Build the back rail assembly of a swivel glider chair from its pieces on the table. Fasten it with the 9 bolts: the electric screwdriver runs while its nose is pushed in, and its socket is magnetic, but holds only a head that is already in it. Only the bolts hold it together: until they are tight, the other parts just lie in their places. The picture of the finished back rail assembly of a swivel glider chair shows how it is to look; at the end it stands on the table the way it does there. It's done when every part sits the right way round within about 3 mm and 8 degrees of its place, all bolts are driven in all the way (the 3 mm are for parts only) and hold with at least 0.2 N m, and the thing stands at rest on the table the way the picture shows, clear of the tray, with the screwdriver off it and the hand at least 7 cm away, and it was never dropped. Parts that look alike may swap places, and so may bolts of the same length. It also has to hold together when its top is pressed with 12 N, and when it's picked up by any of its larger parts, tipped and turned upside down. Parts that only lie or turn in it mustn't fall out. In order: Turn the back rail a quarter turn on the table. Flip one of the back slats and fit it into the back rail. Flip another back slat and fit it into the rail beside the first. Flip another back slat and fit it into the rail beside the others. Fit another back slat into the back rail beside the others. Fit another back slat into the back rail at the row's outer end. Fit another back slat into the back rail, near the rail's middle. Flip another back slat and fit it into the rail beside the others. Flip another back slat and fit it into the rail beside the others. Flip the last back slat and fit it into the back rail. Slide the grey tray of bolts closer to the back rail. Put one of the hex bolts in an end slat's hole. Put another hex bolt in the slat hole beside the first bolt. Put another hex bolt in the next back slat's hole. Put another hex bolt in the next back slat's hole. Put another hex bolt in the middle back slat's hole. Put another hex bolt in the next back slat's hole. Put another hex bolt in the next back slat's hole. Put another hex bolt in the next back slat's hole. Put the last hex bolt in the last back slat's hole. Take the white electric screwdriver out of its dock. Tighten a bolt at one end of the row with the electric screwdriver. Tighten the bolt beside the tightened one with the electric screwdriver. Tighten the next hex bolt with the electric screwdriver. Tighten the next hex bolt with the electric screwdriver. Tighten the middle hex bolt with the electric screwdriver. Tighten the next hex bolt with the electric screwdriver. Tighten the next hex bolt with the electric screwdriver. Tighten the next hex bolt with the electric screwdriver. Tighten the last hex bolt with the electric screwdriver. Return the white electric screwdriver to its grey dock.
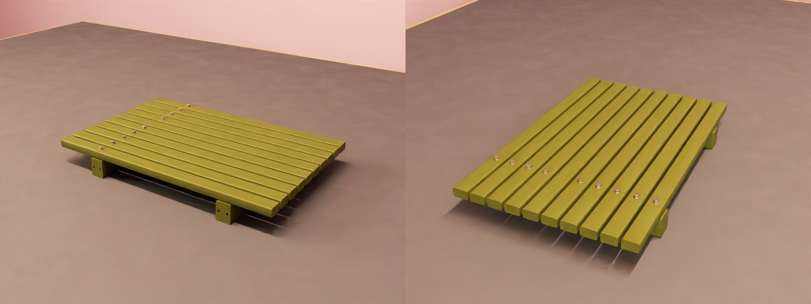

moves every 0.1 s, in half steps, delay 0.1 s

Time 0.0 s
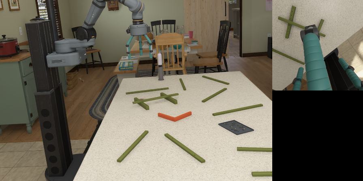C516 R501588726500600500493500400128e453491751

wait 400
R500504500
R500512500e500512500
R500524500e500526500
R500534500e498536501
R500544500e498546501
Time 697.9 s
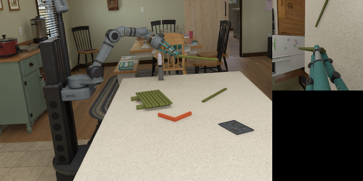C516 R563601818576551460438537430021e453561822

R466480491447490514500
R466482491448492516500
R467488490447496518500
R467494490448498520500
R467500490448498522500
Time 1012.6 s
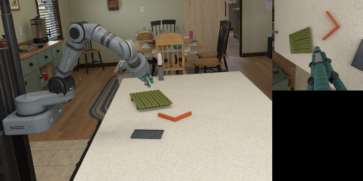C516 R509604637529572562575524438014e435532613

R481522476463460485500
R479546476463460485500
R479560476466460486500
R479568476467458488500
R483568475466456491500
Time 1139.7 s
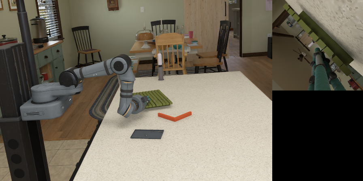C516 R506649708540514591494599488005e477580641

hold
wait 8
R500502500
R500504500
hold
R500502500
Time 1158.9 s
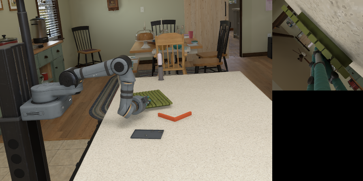C516 R506649709540514591494599487013e477581641

R501484497498500501500
R500478485494500501496
R499474468487498499500
R501478445476496499500
R503486425467496499500
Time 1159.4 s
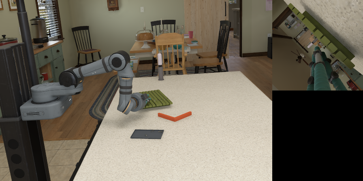C516 R506644704539521590495598480013e473568637

R502496408461494499500
R501504400459492500500
R500508398457492501500
R498508399455490502500
R498508399455488502500
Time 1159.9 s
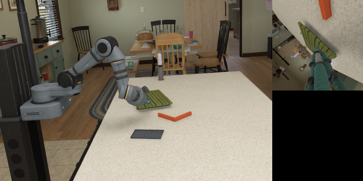C516 R507644678534553578497583445013e459550629

R497508397456488504500
R499508396457486505500
R503508394457486505500
R503508394457484505500
R500508398457482507500
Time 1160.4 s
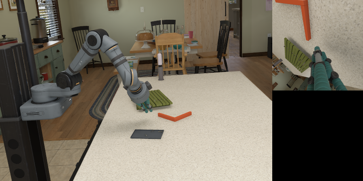C516 R506646648523581554504555416013e452544626

R500510398458482509500
R502510397458482509500
R501510395459482511500
R499510396460482513500
R500512402462482514500
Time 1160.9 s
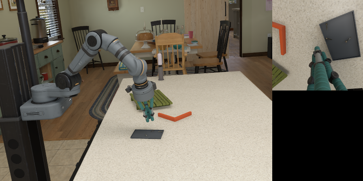C516 R507648619510597522516521403013e454547624

R501510415468484511500
R500508435475488508500
R500508459483492507500
R500506480489496505500
hold
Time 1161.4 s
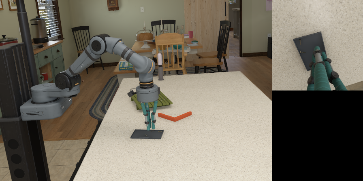C516 R507650601500600501525501403013e458551623

hold
R498500501
hold
hold
hold
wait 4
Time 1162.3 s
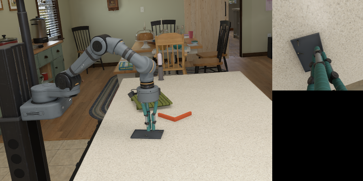C516 R507650601500600499526499403013e458551624

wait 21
R498502501
R492506506500498500500
R483510512
R477516518500496500500
R476522521500496500500
R481524517501496502500
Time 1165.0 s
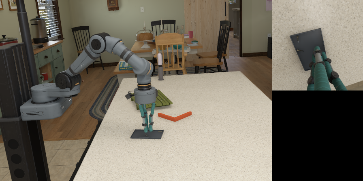C516 R502654605500600499528499404013e457549625

R487520510
R493512505
R498506501
hold
hold
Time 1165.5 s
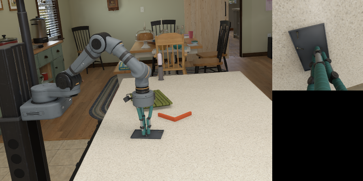C516 R501657606499600500529500404013e457549626

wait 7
R500502500
hold
R500504500
R498506501
R498508501
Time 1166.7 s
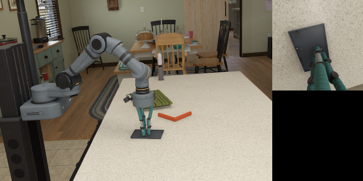C516 R501658606499600500529500404013e457549626

R501508502
R503508501
R502508499
R500500500
hold
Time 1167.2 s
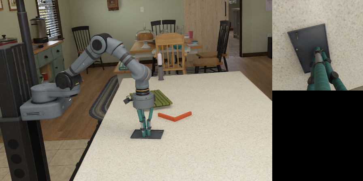C516 R501659606499600500529500404013e458550625

hold
hold
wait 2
R500500500500500500497
R499502498
hold
